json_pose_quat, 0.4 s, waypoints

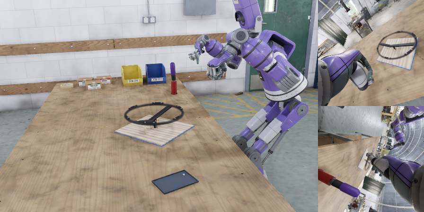R 414 -350 256, 90 14 -41, -19 98 -8, 0, tips 65 96 79, 23 81 105, 5 84 111, -13 79 106. L 468 421 282, 0 0 -100, -99 -13 0, 0, tips 16 -41 106, 20 -50 107, 7 -45 63, -10 -43 56. Base. Camera 924 1770 646, -13 -94 -32, -99 15 -4
{"right": {"position": [0.414, -0.350, 0.256], "rotation": [0.545, -0.100, 0.832, 0.018], "gripper": 0.000, "thumb": [0.065, 0.096, 0.079], "index": [0.023, 0.081, 0.105], "middle": [0.005, 0.084, 0.111], "ring": [-0.013, 0.079, 0.106]}, "left": {"position": [0.468, 0.421, 0.282], "rotation": [0.001, -0.750, 0.661, 0.000], "gripper": 0.000, "thumb": [0.016, -0.041, 0.106], "index": [0.020, -0.050, 0.107], "middle": [0.007, -0.045, 0.063], "ring": [-0.010, -0.043, 0.056]}, "base": [0.000, 0.000, 0.000]}

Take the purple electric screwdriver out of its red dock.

{"right": {"position": [0.409, -0.346, 0.250], "rotation": [0.575, -0.062, 0.815, 0.044], "thumb": [0.064, 0.096, 0.080]}, "left": {"thumb": [0.019, -0.053, 0.099], "index": [0.022, -0.039, 0.100], "ring": [-0.010, -0.042, 0.056]}}
